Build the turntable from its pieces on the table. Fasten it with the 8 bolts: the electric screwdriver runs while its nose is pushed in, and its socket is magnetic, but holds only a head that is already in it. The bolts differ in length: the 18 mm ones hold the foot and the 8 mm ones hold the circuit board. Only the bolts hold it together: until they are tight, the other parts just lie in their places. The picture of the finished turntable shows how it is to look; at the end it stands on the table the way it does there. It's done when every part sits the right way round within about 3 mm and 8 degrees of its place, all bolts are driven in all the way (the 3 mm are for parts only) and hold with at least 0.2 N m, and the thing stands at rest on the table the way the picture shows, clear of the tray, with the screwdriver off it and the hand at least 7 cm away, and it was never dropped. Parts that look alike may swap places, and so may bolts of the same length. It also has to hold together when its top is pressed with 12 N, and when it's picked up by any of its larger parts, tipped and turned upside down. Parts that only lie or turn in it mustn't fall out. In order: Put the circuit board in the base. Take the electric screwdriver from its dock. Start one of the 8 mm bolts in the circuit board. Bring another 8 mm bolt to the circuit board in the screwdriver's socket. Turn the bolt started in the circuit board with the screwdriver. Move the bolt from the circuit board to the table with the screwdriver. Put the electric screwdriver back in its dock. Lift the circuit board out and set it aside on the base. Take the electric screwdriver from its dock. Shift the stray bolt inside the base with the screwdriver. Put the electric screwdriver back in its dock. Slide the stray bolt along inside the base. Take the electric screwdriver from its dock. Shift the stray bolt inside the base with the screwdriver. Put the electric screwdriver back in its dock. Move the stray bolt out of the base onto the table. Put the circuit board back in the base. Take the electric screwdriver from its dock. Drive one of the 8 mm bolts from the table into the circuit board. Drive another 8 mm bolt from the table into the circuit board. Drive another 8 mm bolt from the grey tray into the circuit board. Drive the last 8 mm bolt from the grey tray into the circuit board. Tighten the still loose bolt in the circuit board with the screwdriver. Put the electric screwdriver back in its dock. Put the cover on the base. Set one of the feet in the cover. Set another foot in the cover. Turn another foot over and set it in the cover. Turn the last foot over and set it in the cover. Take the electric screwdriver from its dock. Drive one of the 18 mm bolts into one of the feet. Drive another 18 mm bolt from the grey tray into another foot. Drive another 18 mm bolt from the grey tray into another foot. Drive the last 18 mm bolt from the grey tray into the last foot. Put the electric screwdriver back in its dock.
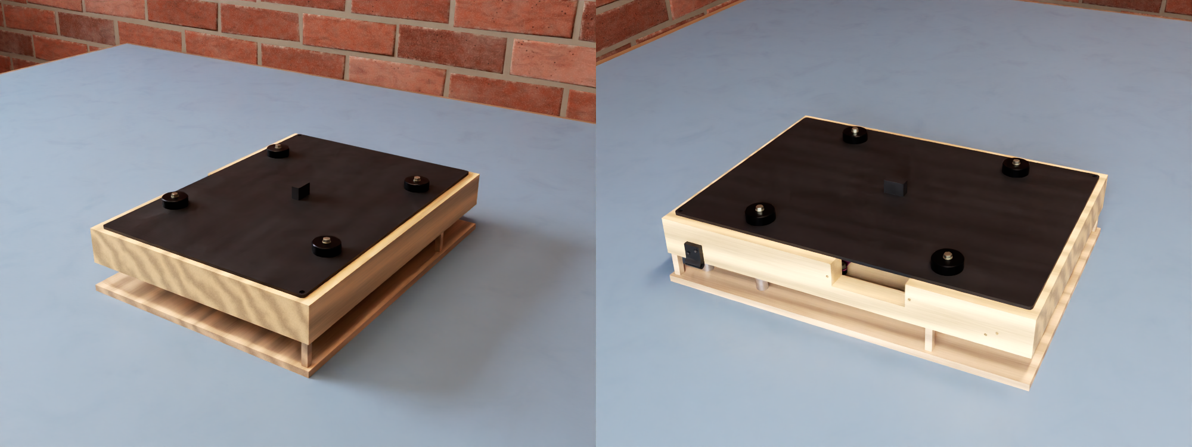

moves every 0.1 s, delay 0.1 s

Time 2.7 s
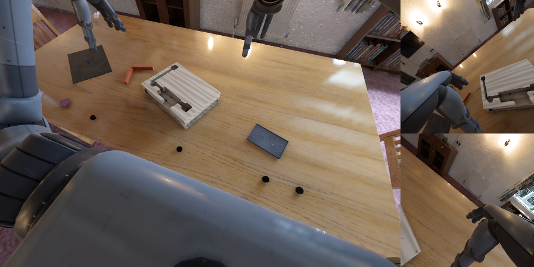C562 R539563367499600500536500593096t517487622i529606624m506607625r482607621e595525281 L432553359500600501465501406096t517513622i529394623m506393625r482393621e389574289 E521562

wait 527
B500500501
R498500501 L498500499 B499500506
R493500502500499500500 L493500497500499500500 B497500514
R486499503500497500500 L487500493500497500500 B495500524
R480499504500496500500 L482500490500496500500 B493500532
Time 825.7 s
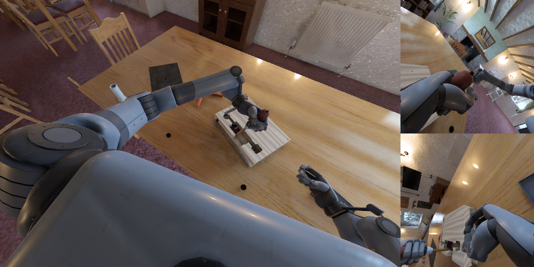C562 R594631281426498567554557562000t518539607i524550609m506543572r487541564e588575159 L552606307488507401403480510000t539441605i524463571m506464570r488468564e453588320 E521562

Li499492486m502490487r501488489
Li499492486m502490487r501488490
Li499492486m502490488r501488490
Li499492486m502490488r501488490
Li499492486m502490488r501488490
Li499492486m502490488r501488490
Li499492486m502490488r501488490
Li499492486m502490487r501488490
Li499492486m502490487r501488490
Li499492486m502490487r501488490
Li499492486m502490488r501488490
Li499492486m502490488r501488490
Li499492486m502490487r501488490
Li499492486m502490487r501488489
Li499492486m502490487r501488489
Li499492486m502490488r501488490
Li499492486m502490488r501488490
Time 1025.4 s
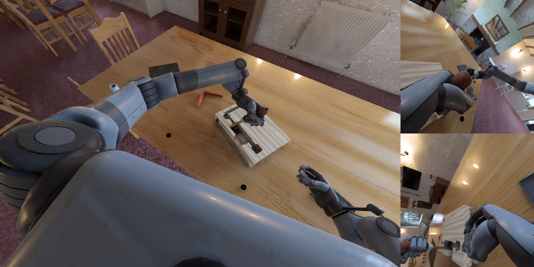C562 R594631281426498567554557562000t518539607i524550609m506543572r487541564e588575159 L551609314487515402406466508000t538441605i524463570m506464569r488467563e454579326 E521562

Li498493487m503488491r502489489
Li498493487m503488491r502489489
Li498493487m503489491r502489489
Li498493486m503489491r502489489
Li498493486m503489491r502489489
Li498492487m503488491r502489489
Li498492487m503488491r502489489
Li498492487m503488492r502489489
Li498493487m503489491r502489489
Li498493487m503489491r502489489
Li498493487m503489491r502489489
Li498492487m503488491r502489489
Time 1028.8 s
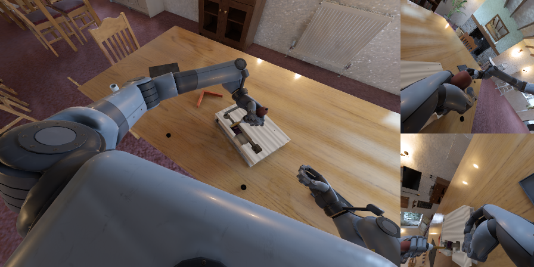C562 R594631281426498567554557562000t518539607i524550609m506543572r487541564e588575159 L551609314487515402406466508000t538441605i524463570m506464569r488467563e454579326 E521562

Li498493487m503488491r502489489
Li498493486m503488491r502489489
Li498493486m503489491r502489489
Li498492487m503489491r502489489
Li498492487m503489491r502489489
Li498492487m503488491r502489489
Li498493487m503488491r502489489
Li498493487m503488491r502489489
Li498493487m503489491r502489489
Li498493486m503489491r502489489
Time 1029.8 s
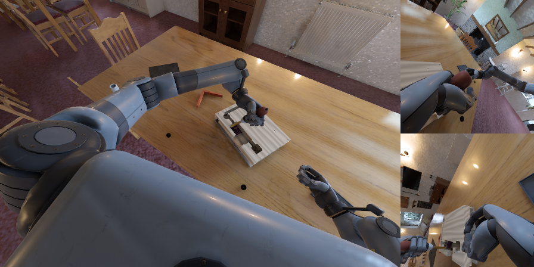C562 R594631281426498567554557562000t518539607i524550609m506543572r487541564e588575159 L551609314487515402406466508000t538441605i524463570m506464569r488467563e454579326 E521562

Li498493486m503489491r502489489
Li498492487m503488491r502489489
Li498492487m503488491r502489489
Li498492487m503488491r502489489
Li498493487m503489491r502489489
Li498493487m503489491r502489489
Li498493487m503489491r502489489
Li498492487m503488491r502489489
Li498492487m503488491r502489489
Li498493487m503488491r502489489
Li498493487m503489491r502489489
Li498493486m503489491r502489489
Li498493486m503488491r502489489
Li498492487m503488491r502489489
Li498492487m503488492r502489489
Li498493487m503489491r502489489
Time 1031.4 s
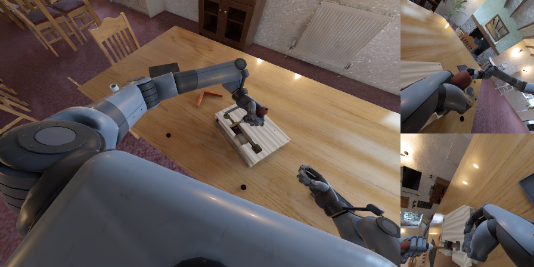C562 R594631281426498567554557562000t518539607i524550609m506543572r487541564e588575159 L551609314487515402406466508000t538441605i524463570m506464569r488467563e454579326 E521562

Li498493487m503489491r502489489
Li498493486m503489491r502489489
Li498492487m503488491r502489489
Li498492487m503488491r502489489
Li498493487m503489491r502489489
Li498493487m503489491r502489489
Li498493487m503489491r502489489
Li498492487m503488491r502489489
Li498492487m503488491r502489489
Li498493487m503488491r502489489
Li498493487m503489491r502489489
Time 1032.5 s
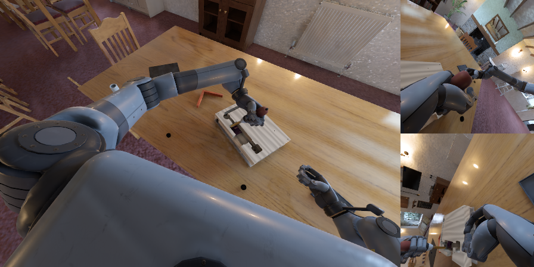C562 R594631281426498567554557562000t518539607i524550609m506543572r487541564e588575159 L551609314487515402406466508000t538441605i524463570m506464569r488467563e454579326 E521562

Li498493486m503489491r502489489
Li498493486m503489491r502489489
Li498492487m503488491r502489489
Li498492487m503488491r502489489
Li498492487m503488491r502489489
Li498493487m503489491r502489489
Li498493487m503489491r502489489
Li498493487m503489491r502489489
Li498492487m503488491r502489489
Li498492487m503488491r502489489
Li498493487m503488491r502489489
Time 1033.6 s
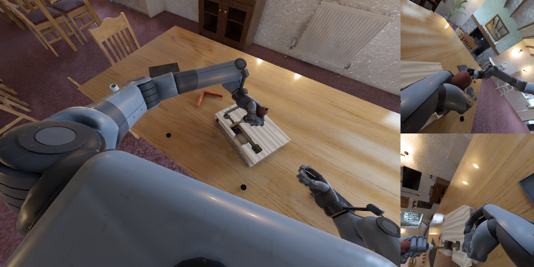C562 R594631281426498567554557562000t518539607i524550609m506543572r487541564e588575159 L551609314487515402406466508000t538441605i524463570m506464569r488467563e454579326 E521562

Li498493487m503489491r502489489
Li498493487m503489491r502489489
Li498493486m503489491r502489489
Li498492487m503488491r502489489
Li498492487m503488491r502489489
Li498492487m503488491r502489489
Li498493487m503489491r502489489
Li498493487m503489491r502489489
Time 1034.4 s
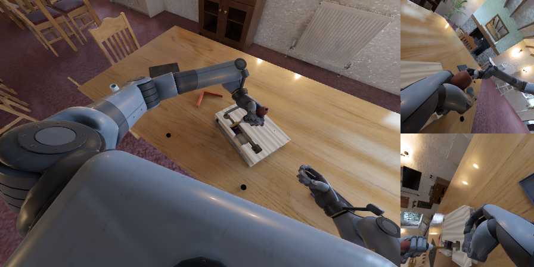C562 R594631281426498567554557562000t518539607i524550609m506543572r487541564e588575159 L551609314487515402406466508000t538441605i524463570m506464569r488467563e454579326 E521562

Li498493487m503489491r502489489
Li498492487m503488491r502489489
Li498492487m503488491r502489489
Li498493487m503488491r502489489
Li498493487m503489491r502489489
Li498493486m503489491r502489489
Li498493486m503489491r502489489
Li498492487m503488491r502489489
Li498492487m503488491r502489489
Li498492487m503488491r502489489
Li498493487m503489491r502489489
Li498493487m503489491r502489489
Li498493487m503489491r502489489
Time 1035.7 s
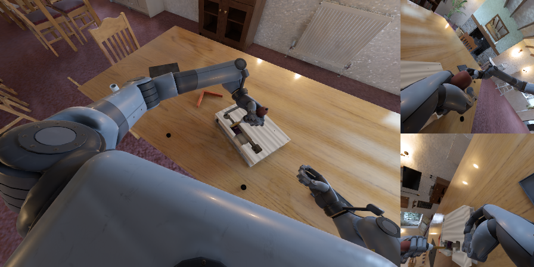C562 R594631281426498567554557562000t518539607i524550609m506543572r487541564e588575159 L551609314487515402406466508000t538441605i524463570m506464569r488467563e454579326 E521562

Li498492487m503488491r502489489
Li498492487m503488491r502489489
Li498493487m503488491r502489489
Li498493487m503489491r502489489
Li498493486m503489491r502489489
Li498492486m503489491r502489489
Li498492487m503488491r502489489
Li498492487m503488491r502489489
Li498493487m503488491r502489489
Li498493487m503489491r502489489
Li498493487m503489491r502489489
Li498492487m503489491r502489489
Li498492487m503488491r502489489
Li498493487m503488491r502489489
Li498493487m503488491r502489489
L498501500i498493487m503489491r502489489
L497503501i498492487m503489491r502489489
L497503501i498492487m503489491r502489489
